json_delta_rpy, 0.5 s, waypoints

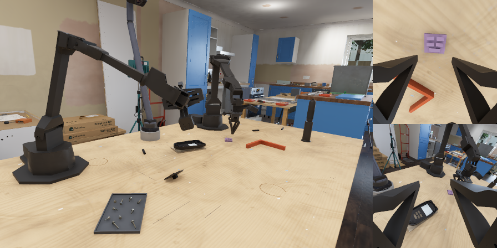R 275 -33 232, -46 87 -18, 81 49 31, 50. L 312 292 57, 0 0 -100, -54 84 0, 56. Camera 836 -689 337, -64 74 -23, 75 66 4

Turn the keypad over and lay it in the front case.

{"right": {"position": {"x": 56.4, "y": -30.1, "z": -18.2}, "rotation": {"roll": -0.3, "pitch": 20.1, "yaw": -27.0}}, "left": {"position": {"x": 0.3, "y": -0.2, "z": -0.6}, "rotation": {"roll": -0.1, "pitch": -0.2, "yaw": 0.2}}}
